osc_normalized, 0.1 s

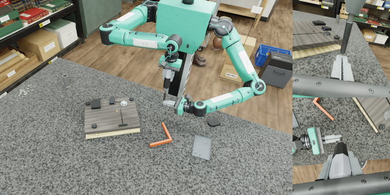R 488 61 1056, 1 0 -100, 9 -100 0, 32. L 491 72 869, 0 -98 -21, -100 0 0, 2. Base. Camera 1359 272 1751, -67 -25 -69, -40 91 6

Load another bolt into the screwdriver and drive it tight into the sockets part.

[0.000, 0.000, 0.000, 0.000, 0.000, 0.000, 0.60, 0.001, -0.001, 0.013, 0.000, 0.000, 0.000, 1.00, 0.000, 0.000, 0.000]
